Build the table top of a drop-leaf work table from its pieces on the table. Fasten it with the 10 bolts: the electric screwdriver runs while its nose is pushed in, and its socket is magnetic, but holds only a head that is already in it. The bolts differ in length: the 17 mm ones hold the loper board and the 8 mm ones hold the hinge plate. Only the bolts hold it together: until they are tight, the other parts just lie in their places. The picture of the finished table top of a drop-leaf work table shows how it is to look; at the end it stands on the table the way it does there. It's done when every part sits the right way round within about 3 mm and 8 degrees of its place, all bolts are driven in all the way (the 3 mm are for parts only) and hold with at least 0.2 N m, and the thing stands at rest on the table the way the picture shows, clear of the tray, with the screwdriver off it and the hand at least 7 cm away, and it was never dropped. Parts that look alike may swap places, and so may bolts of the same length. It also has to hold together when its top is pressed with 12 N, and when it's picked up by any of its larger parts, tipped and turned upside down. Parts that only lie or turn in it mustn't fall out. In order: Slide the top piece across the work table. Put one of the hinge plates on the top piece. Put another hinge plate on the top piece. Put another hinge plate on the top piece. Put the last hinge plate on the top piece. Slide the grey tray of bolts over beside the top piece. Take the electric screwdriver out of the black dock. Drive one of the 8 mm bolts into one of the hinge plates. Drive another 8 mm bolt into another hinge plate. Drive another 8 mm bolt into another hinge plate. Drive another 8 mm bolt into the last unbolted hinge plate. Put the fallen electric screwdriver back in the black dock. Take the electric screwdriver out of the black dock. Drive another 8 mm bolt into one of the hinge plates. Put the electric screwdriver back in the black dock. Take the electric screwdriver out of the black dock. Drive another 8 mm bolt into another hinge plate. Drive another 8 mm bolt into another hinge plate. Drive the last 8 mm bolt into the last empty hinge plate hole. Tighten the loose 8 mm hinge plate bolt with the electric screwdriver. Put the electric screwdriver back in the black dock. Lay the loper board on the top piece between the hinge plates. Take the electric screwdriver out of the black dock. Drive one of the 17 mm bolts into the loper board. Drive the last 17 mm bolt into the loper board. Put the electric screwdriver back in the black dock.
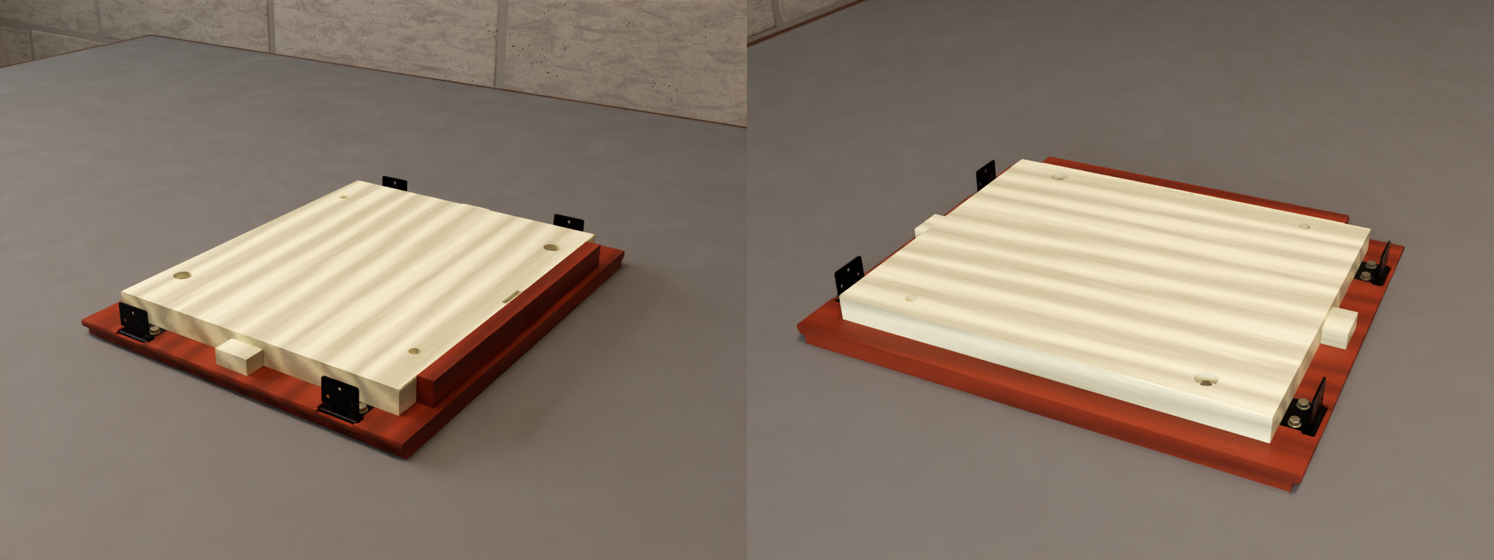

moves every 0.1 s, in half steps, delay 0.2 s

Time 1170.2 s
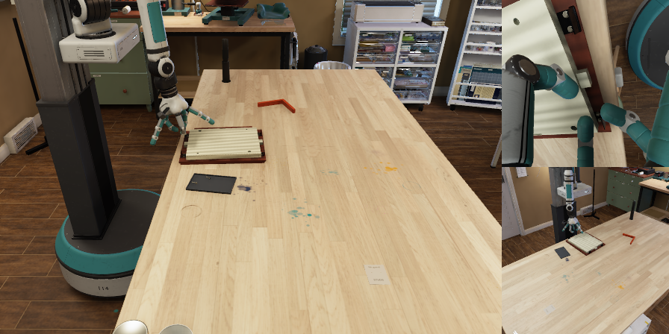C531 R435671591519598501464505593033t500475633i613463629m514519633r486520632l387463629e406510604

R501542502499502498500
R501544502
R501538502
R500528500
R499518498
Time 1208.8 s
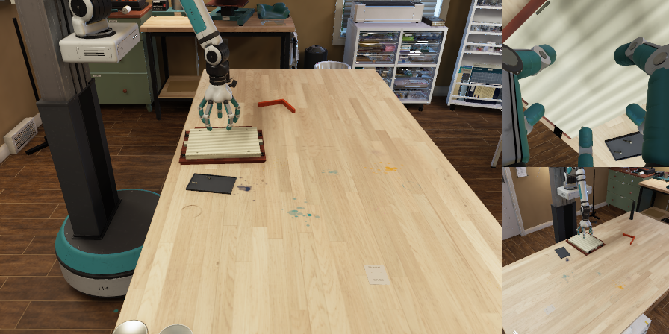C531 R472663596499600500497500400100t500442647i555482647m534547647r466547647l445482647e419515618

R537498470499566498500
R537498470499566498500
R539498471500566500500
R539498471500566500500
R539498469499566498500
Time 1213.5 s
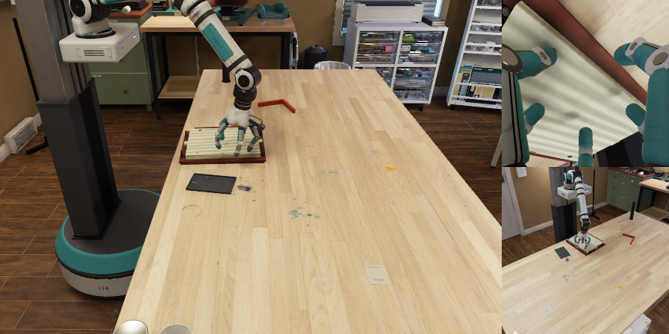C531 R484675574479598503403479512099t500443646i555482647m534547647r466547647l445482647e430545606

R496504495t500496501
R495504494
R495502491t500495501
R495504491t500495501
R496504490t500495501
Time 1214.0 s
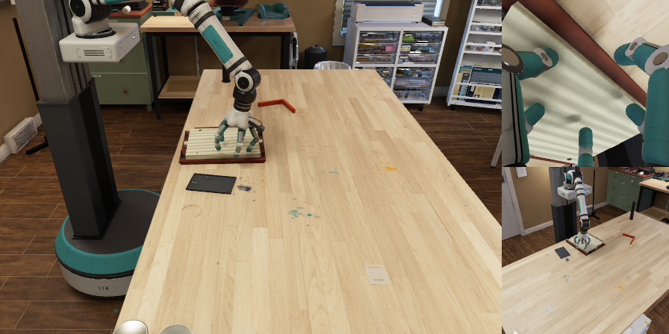C531 R484676574479598503403479512098t500444646i555482647m534547647r466547647l445482647e430546606

hold
R500502494
R503502495t500494500
R506502498
R507502502t500492500
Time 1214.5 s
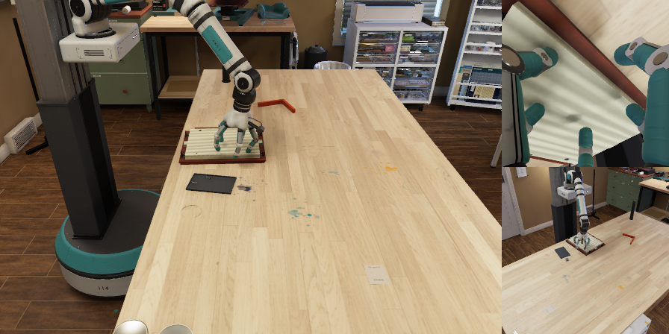C531 R483676573479598503403478511098t500444647i555482647m534547647r466547647l445482647e430546605

R504502505
R498500507t500489501
R494500505t500488501
R491502502t500490500
R492502499
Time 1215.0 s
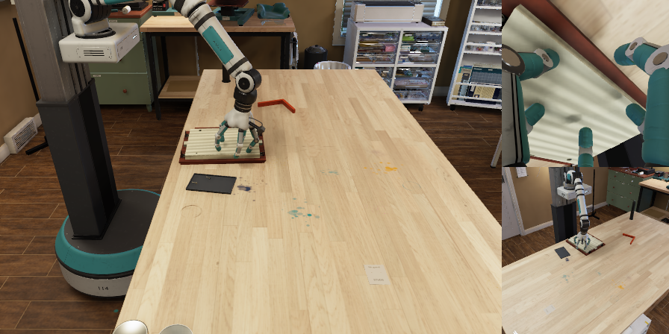C531 R484677573478598503403478513098t500445646i555482647m534547647r466547647l445482647e431546606

R493502495
R499502493
R502502490
R505502493t500495501
R504502499t500496501
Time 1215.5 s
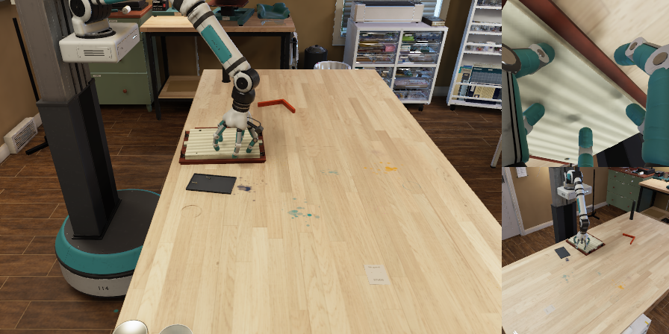C531 R483676573479598503403478512101t500440646i555482647m534547647r466547647l445482647e430545606

R503502500
R501502502t500495500
hold
hold
hold
Rt500494500
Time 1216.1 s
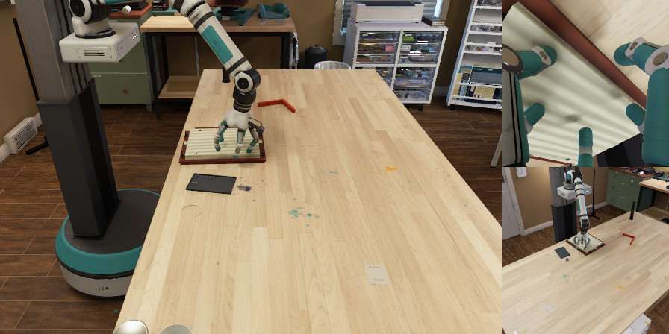C531 R484677573479598503403478512099t500443647i555482647m534547647r466547647l445482647e430546606

R499498498
R499490498
R503480500
R510468499499500496500t500495500
R523462499498500491500t500497500
R541462501497500484500t500503500
R554466501497500479500t500505500
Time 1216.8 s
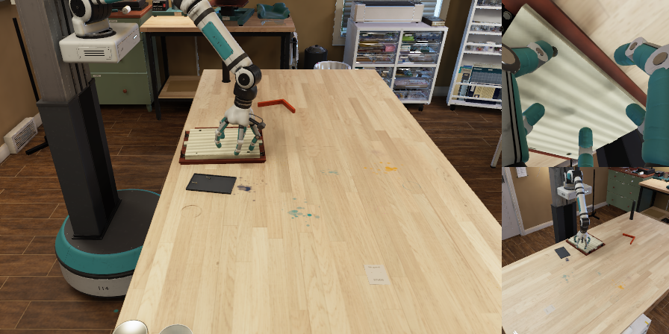C531 R485672573480598502403480512103t500437647i555482647m534547647r466547647l445482647e430544606

R555468500497500479500
R548474498499500480500
R536478498498500486500
R521486500499502490500
hold
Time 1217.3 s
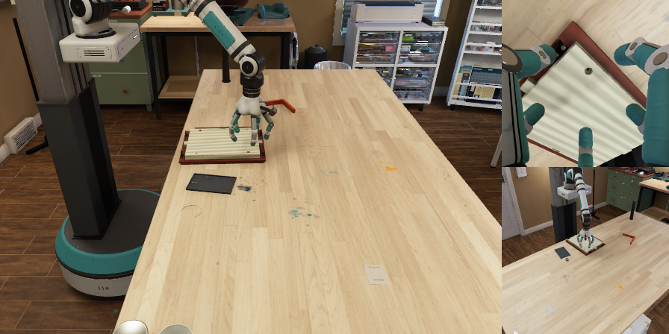C531 R498665573496600500401496512100t500441647i555482647m534547647r466547647l445482647e429539608

hold
hold
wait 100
R498496501500498500500
R498494504500488500500
R498492510499474498500
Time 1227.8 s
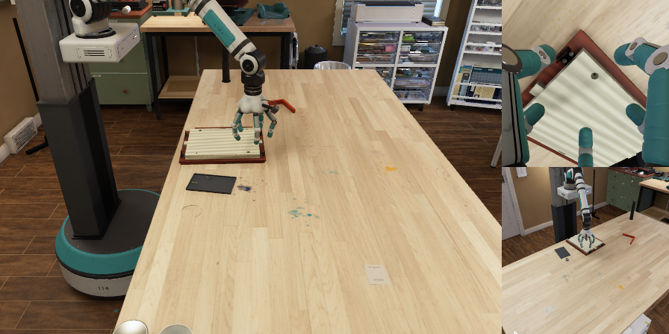C531 R501663573500600500401500513100t500441647i555482647m534547647r466547647l445482647e429538608

R496490517499458498500
R494486521500444500500
R496486522500436500500
R494486524500434500500
R494484524500432500500
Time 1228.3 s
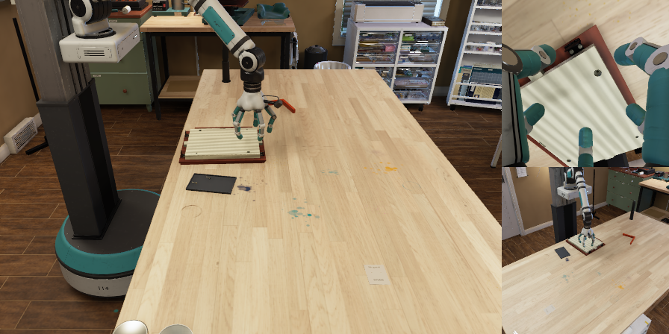C531 R501661576500600500401500483100t500441647i555482647m534547647r466547647l445482647e428535610

R494486524500432500500
R495486525500432500500
R495486525500432500500
R494484524500434500500
R494484524500434500500
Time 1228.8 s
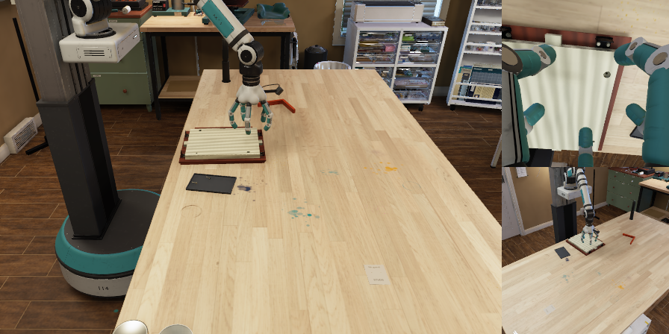C531 R500658581501600500427500432100t500441647i555482647m534547647r466547647l445482647e427530613

R494486524500432500500
R494486524500432500500
R496484522500432500500
R494486524500432500500
R494486524500432500500
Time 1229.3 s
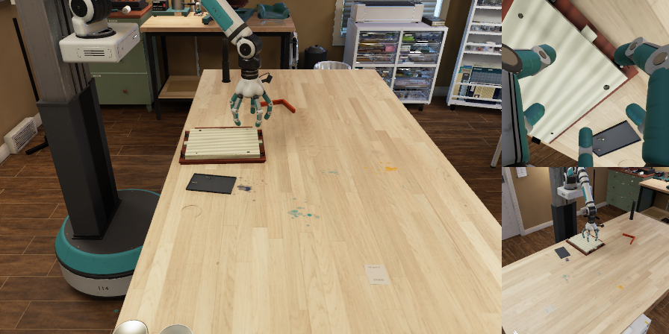C531 R499655589501600500489500401100t500441647i555482647m534547647r466547647l445482647e426525617

R494486524501432502500
R496486522501432502500
R494486524500434500500
R494484524500434500500
R494484524500432500500
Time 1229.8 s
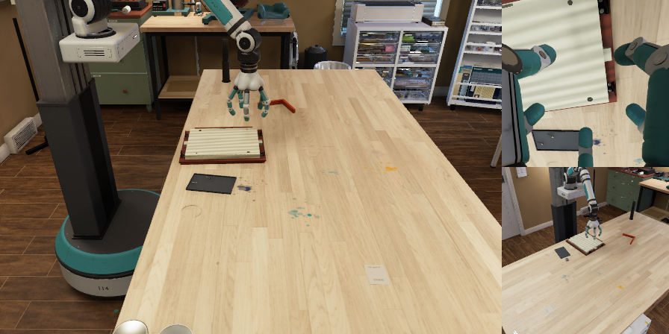C531 R498651595500600501551500414100t500441647i555482647m534547647r466547647l445482647e425521620

R494484524500432500500
R494486524500432500500
R496486522500432500500
R494486524500432500500
R494486524500432500500
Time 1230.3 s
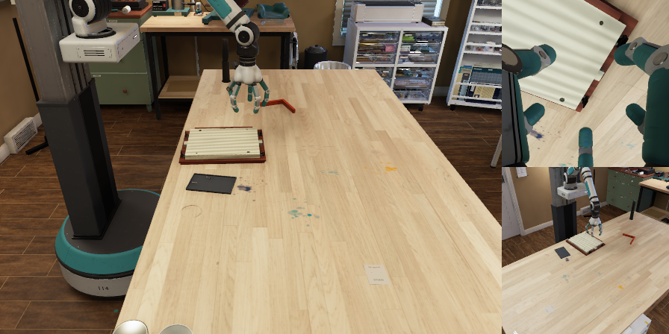C531 R497647602500600500593500462100t500441647i555482647m534547647r466547647l445482647e423517624

R494486524500432500500
R493484525500434500500
R494484527500434500500
R494484529500432500500
R494486529500432500500
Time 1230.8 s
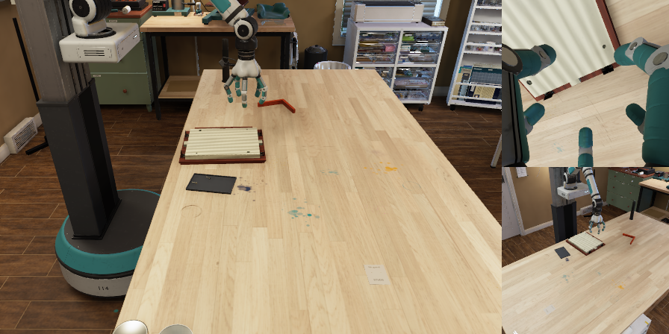C531 R496644608500600500597500525100t500441647i555482647m534547647r466547647l445482647e422513627

R492484531500432500500
R492484533500432500500
R492484533500432500500
R493484535500432500500
R493482538501434502500
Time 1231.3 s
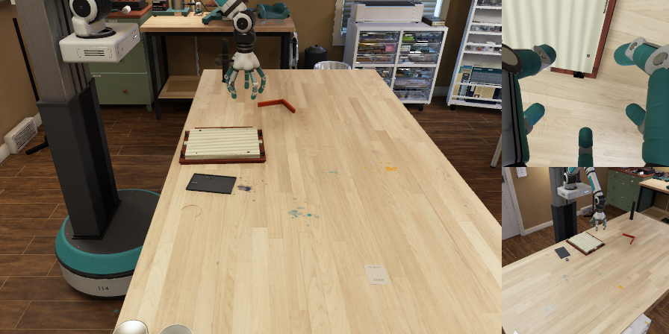C531 R494640617500600500562500579100t500441647i555482647m534547647r466547647l445482647e419510632

R491480542501434502500
R491480548500432500500
R489480552500432500500l499500500
R489478563500432500500
R488478574502434499500
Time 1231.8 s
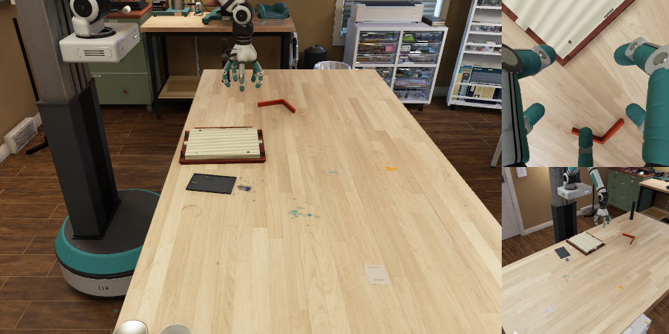C531 R493636628499600500502500600100t500441647i555482647m534547647r466547647l445482647e417506637

R484476585502448499500
R484478594500464500500i501500500m501501500r499501500
R482480598500488500500
R482482598501514502500
R484486594501540502500
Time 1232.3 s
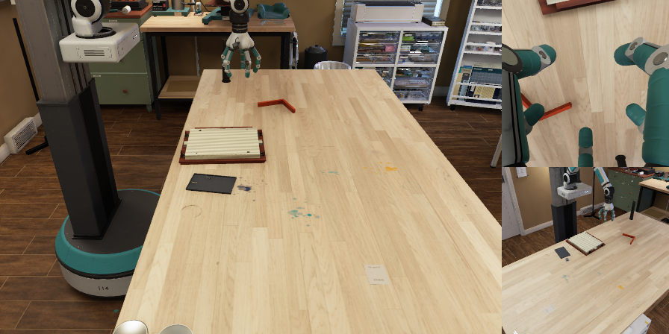C531 R490630647500600500454500589100t500442647i555482647m534547647r466547647l445482647e412501647

R483492587502558499500t500499500l499500500
R485492580502566499500
R487492573501568502500
R488494569501568502500
R488494569502568499500t500499500i501499500m501501500r499501500l499499500
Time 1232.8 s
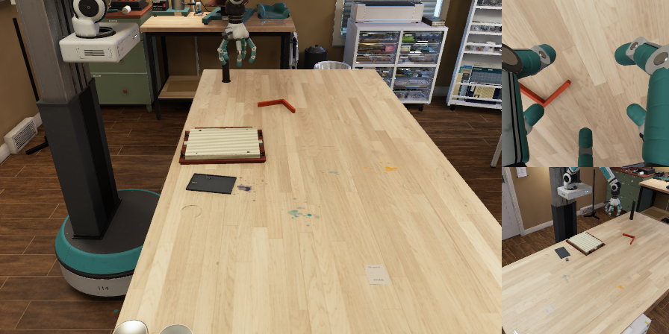C531 R485627675500600499487501599102t500441647i556482647m534548647r466548647l444482647e408499658

R487494567502568499500
R487494567503568500500
R487492567501568502500i501500500l499500500
R488492569500568500500
R488492569502568499500i501500500
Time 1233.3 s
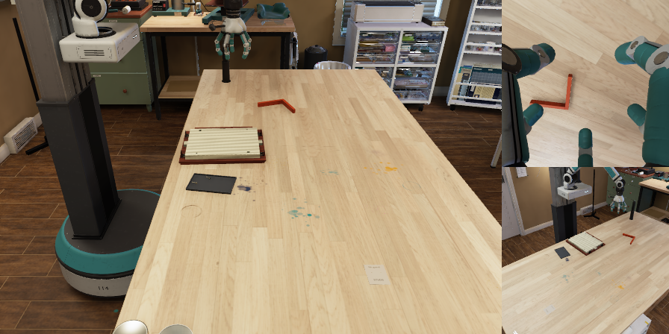C531 R482626694500600500550500587104t500440647i556481647m535548647r465549647l444481647e407500665

R488492569502568499500
R485494568501568502500
R485496568501568502500t500499500i501500500m501501500r499501500l499500500
R487496567502568499500
R487494567502568499500
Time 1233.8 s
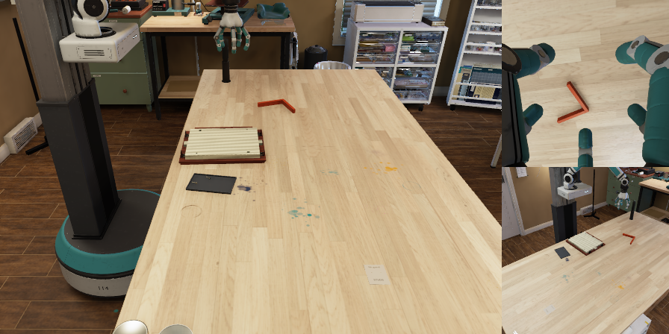C531 R479624714500600500592501539104t500440647i557481647m535548647r465549647l443482647e406503674

R485494568502568499500
R487494570500568500500t500499500l499499500
R485494568501568502500
R487492567503568500500
R487492567502568499500
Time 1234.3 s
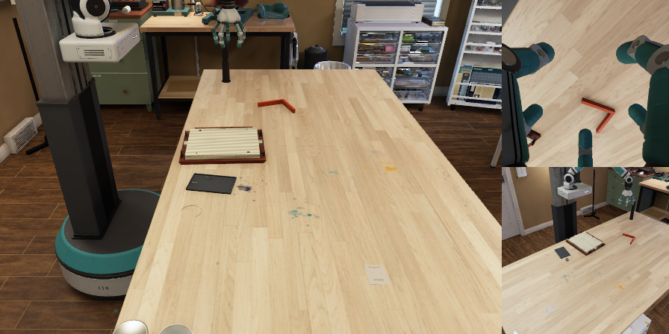C531 R477624731500600500598500482106t500439647i558481647m536549647r464549647l442482647e406507682

R487494570500568500500t500499500i502499500m501501500r499501500l499500500
R487494570500568500500
R488494569502568499500
R487492567502568499500
R487494567502568499500m500501500l499500500
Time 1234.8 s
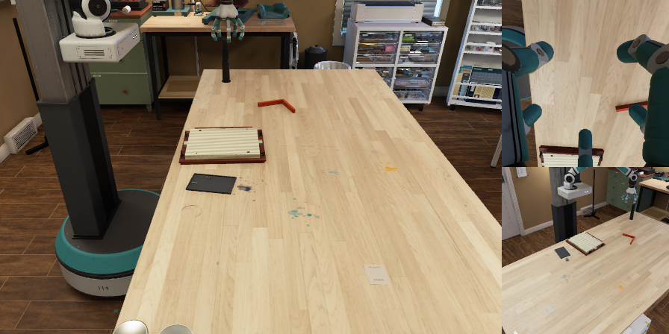C531 R473622753500600499563500422107t500438647i559481647m536550647r464550647l441481647e406513692

R487494567500566500500
R486494566500566500500
R487494559502560499500
R490494549502550499500
R492496539502540499500
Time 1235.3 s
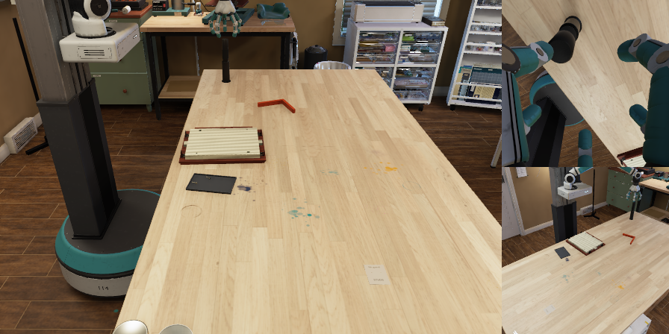C531 R471621770500600499511499401108t500438647i559481647m536550647r463550647l441481647e405523701

R494496529502532499500
R496496517501518502500
hold
hold
hold
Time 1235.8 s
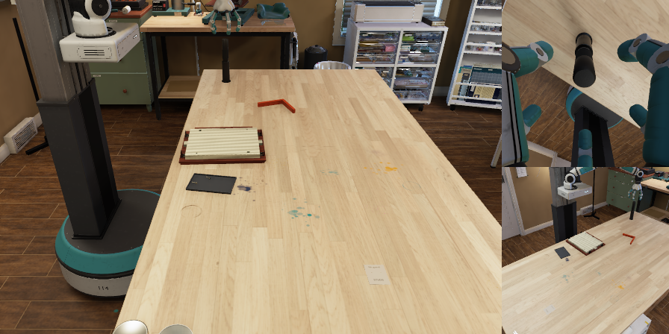C531 R469621782500600499470499405108t500438647i559481647m536550647r463550647l441481647e405530706

hold
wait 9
Rt500501500i499500500m500499500r501499500l501500500
R497502497t500504500i495502500m497496500r503496500l505502500
R497506497t500509499i487504499m492489499r508490499l513504499
R499512498t500520498i474509496m484478496r516478496l526508496
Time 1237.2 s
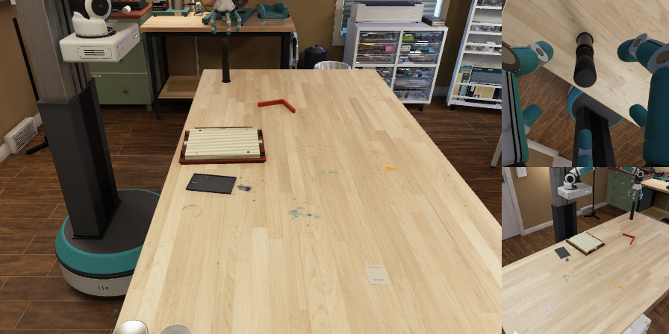C531 R469621782500600500470500405108t500438647i559481647m536550647r463550647l441481647e406530706

R499516498t500522497i472509494m483476494r517477494l528509494
R497518497t500522495i473509492m483477492r517477491l527509492
R497518497t500494502i510497503m506509503r494509503l490497503
R499522498
R499526498500502500500t500494503i512496505m508511505r492510505l488496505
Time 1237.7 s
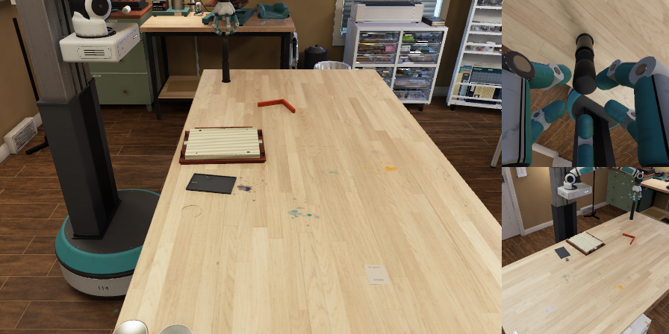C531 R469626782500600499470499405043t500466643i526492640m516522640r484522640l474492640e406532707

R497536500t500500501i504498501m503503501r497503501l496498501
R496546498498500501500i499500500m499499500r501499500l501500500
R496558498t500501500i498501500m499498500r502498500l502501500
R496566498t500503500i499501500r501499500l501501500
R495568497502500499500t500504499i497501499m498497499r502497499l503501499
